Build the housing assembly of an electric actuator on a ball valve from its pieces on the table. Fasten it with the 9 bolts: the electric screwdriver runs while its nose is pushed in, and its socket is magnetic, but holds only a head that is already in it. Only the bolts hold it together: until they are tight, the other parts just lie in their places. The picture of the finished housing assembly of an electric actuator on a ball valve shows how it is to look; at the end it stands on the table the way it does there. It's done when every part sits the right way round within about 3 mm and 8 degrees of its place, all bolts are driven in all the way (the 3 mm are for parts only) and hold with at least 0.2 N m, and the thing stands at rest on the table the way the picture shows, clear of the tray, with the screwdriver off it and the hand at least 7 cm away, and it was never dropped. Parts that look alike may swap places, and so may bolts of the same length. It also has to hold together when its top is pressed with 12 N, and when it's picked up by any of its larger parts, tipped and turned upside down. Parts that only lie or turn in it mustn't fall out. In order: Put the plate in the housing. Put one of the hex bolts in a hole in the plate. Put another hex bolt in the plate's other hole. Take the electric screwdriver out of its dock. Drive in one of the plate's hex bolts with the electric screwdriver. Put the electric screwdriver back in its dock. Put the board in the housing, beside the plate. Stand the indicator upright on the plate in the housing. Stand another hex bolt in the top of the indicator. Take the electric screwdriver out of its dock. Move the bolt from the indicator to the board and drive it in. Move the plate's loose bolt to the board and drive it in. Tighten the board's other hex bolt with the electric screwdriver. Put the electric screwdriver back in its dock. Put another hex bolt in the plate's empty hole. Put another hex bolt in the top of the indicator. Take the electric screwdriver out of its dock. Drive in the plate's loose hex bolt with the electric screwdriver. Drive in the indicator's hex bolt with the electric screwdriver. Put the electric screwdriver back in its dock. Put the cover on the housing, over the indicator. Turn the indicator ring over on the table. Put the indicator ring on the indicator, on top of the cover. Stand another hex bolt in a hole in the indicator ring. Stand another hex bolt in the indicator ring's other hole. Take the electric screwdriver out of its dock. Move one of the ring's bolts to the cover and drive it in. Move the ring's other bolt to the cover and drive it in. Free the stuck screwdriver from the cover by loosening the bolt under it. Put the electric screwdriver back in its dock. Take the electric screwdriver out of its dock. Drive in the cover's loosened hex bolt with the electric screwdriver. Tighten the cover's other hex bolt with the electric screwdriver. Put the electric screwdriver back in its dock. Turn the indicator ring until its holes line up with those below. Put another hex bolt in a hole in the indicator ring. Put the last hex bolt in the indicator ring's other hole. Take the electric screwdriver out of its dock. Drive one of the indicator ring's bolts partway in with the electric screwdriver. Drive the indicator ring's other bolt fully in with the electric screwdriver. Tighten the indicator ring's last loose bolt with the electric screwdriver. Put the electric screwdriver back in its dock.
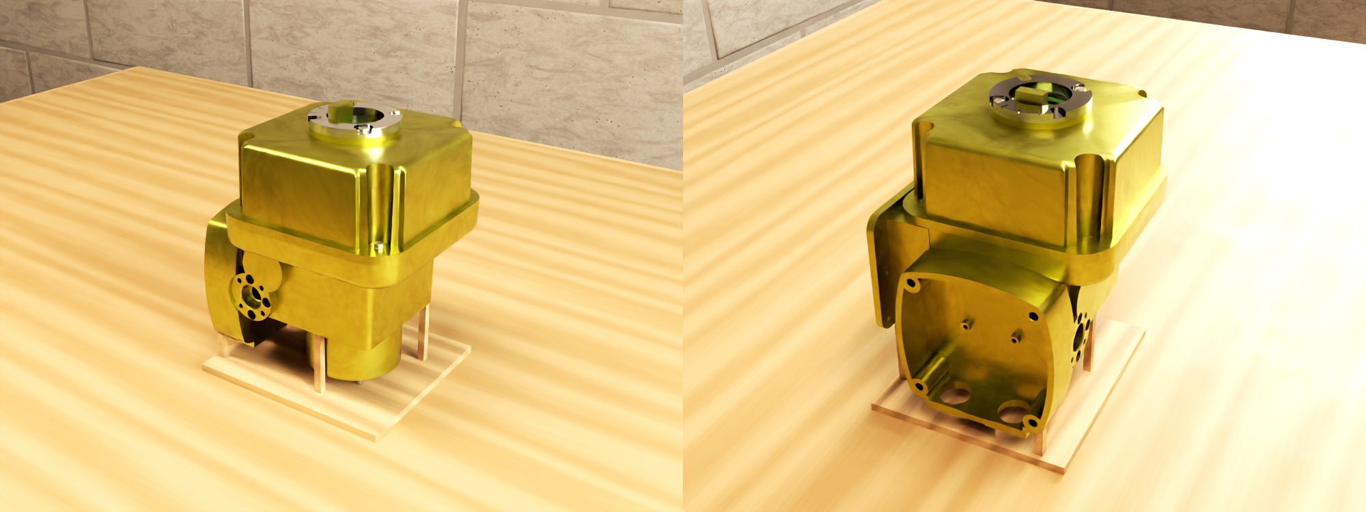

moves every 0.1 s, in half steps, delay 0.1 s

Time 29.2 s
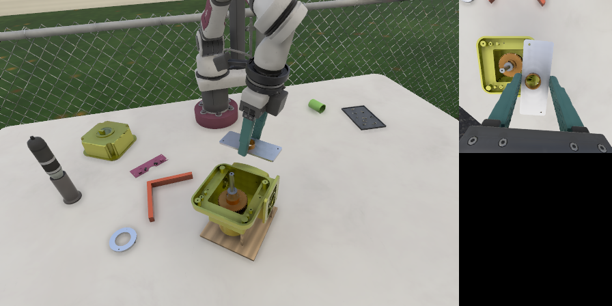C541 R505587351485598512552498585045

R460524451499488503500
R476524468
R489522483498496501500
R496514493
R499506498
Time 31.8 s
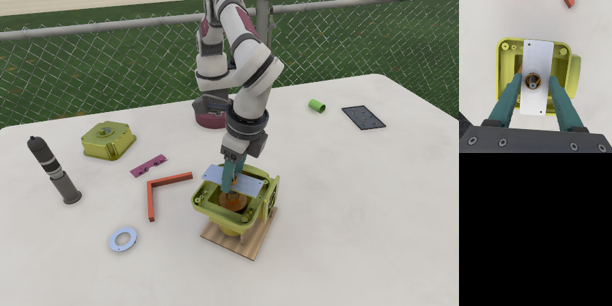C541 R498601343483598511547498588045

R500516500
R500510500
hold
hold
hold
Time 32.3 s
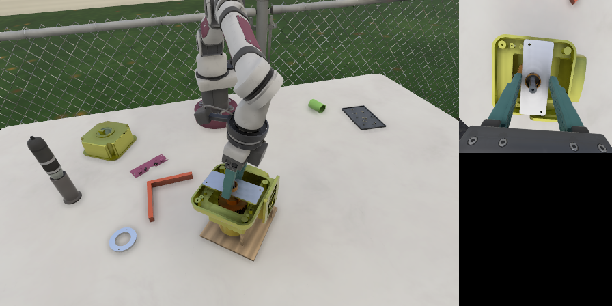C541 R498605343483598511547499588045

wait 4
R500500500
R502502499
hold
R500502500
R500502500502500499500
R500502500504500498500
R500502500503500501500
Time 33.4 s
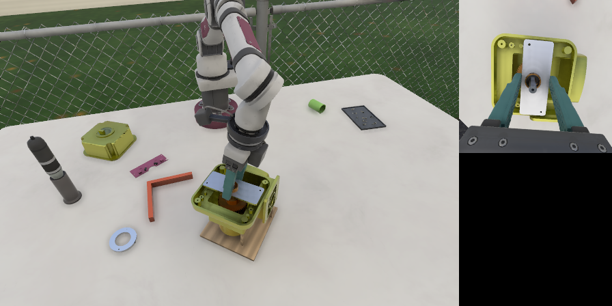C541 R498605343483598512547498588045

R497502499500500504500
R499502498496500505500
R500502500493500499500
R500500500495500496500
R500500500502500495500
